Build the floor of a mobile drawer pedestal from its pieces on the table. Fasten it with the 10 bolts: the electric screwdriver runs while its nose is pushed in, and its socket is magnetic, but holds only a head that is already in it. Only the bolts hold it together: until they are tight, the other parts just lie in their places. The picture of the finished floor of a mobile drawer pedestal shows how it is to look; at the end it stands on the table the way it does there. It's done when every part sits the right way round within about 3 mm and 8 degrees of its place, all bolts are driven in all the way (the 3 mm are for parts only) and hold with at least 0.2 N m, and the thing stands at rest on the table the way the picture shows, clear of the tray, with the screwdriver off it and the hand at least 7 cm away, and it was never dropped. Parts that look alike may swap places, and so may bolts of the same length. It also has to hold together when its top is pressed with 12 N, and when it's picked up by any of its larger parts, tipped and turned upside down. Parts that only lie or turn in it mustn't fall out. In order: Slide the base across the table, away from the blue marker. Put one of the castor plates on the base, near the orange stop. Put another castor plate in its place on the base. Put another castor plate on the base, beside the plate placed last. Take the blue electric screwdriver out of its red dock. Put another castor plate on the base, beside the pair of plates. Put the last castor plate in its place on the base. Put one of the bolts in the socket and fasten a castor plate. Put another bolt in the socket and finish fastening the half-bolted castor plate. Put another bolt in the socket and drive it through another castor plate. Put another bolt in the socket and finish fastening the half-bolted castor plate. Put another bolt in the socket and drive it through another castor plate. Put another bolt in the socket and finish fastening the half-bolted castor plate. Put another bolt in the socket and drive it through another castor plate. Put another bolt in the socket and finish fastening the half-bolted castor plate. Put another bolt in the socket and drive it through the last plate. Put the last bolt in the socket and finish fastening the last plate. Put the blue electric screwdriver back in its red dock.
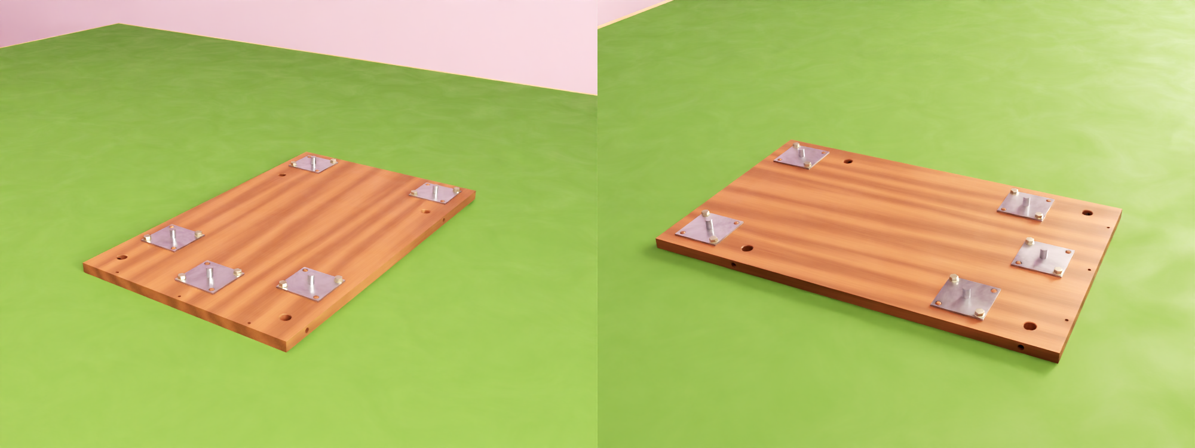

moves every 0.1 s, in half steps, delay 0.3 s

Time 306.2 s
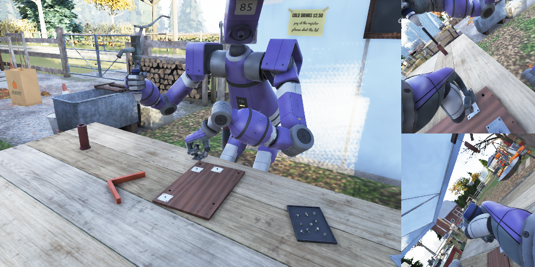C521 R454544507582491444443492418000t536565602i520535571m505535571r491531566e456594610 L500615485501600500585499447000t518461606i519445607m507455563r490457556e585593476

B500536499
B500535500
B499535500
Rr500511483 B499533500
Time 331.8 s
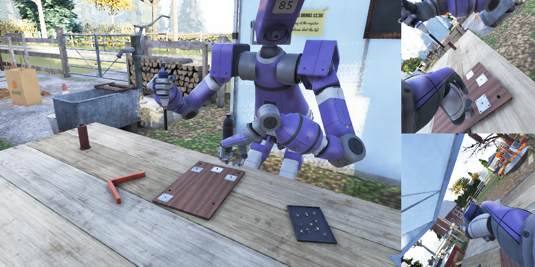C521 R482544488582491444443492418000t535565602i520537568m505537568r491533562e484594590 L527612464488599489588506454004t517467606i518439608m506457574r490460566e620595459

hold
L504500496500498498500
Ri502507489 L510500490500494498500
L521498478500484500500
Rt498504497 L535500465502472500500
Rt499501499 L549500451502460498500
Rt500501499 L561502439504452498500
L568502434504446498500
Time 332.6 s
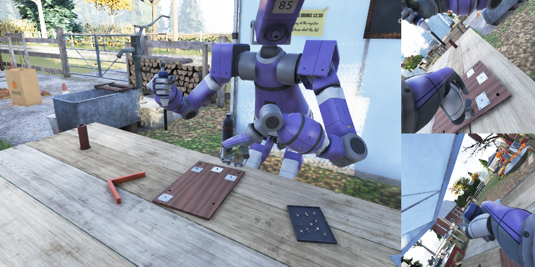C521 R482544488582491443443492418000t535565602i520537568m505537568r491533562e484594590 L529612462489599488591505458004t517467606i518439608m506457574r490460566e622595459

L572502430502444498500
Rt499501499r499511492 L572500430502444498500e560492521
L572502428504444498500
L572502428504442498500
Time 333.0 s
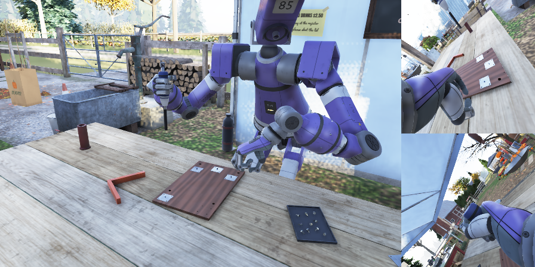C521 R482544488582491444443492418000t535564602i520537568m505537568r491533562e484594590 L541612450494599488599505490004t517467606i518439608m506457574r490460566e635593461

L572502428502442500500
L574500428502442500500
Rt499502500 L572500428502444500500
Ri501508490 L574502426504444500500
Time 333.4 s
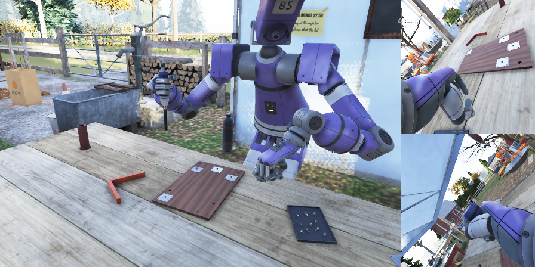C521 R482544488582491443443492418000t535564602i520537568m505537568r491533563e484594590 L556612435500599490595504531004t517467606i518439608m506457574r490460566e646591465

L574504428504444500500
L574504428502444500500
L574502428502442500500
Rt498502498 L574502428502442502500
